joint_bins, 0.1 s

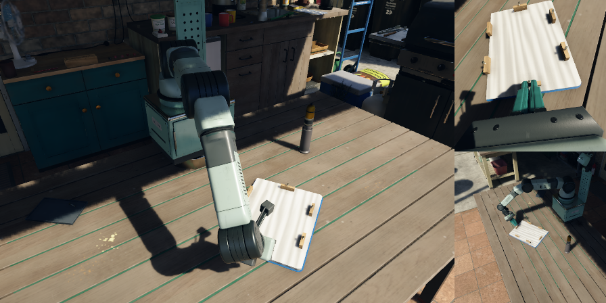R joints 18 80 1 54 25 81 28, 520 -93 44, -35 56 -75, 84 54 1, 6. Camera 930 -479 697, -69 47 -55, 56 83 1

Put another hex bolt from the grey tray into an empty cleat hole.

128 128 128 128 128 128 128 0
